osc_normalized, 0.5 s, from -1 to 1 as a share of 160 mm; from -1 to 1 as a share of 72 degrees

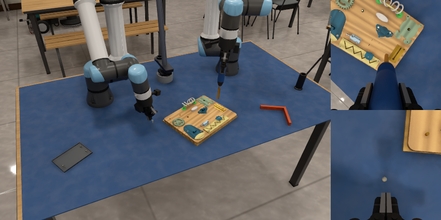R 368 -242 60, -8 18 -98, 91 41 0, 0. L 425 110 290, 0 -1 -100, -79 61 0, 32. Camera 1337 -578 925, -71 31 -63, 40 92 1

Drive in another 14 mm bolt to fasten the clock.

[-0.008, 0.028, -0.112, -0.130, -0.059, 0.010, 1.00, 0.016, 0.064, 0.001, 0.000, 0.000, 0.000, 1.00]
